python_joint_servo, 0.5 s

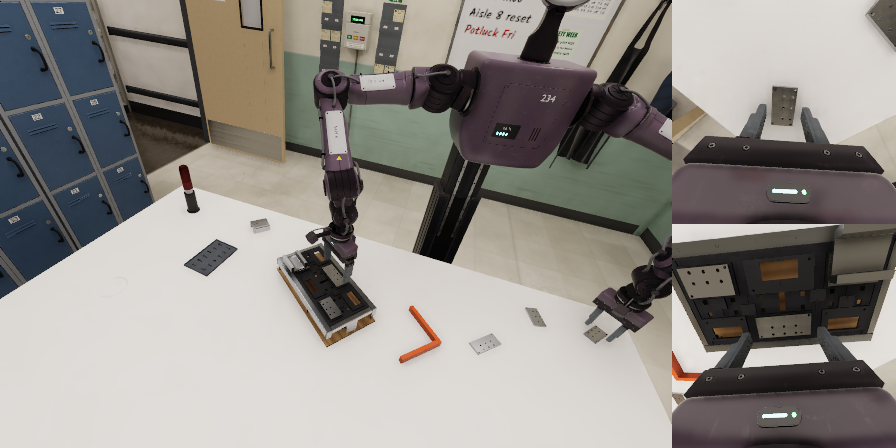R joints 53 84 -84 100 -59 -8 -24, 350 -450 99, -1 0 -100, -79 -61 0, 95. L joints 62 62 -102 91 -53 -13 -122, 402 344 28, 0 0 -100, -85 -53 0, 50. Torso joints 819. Base. Camera 993 -454 753, -79 -1 -61, -8 99 9
right.servo_j([0.919, 1.466, -1.473, 1.747, -1.035, -0.147, -0.418])
right.gripper.move(0.095)
left.servo_j([1.086, 1.075, -1.779, 1.583, -0.927, -0.230, -2.130])
left.gripper.move(0.050)
torso.move(0.819)
base.move(0.000, 0.000, 0.000)

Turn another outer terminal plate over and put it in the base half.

right.servo_j([0.947, 1.503, -1.440, 1.794, -1.097, -0.135, -0.399])
left.servo_j([1.057, 1.043, -1.785, 1.533, -0.893, -0.225, -2.137])
left.gripper.move(0.010)
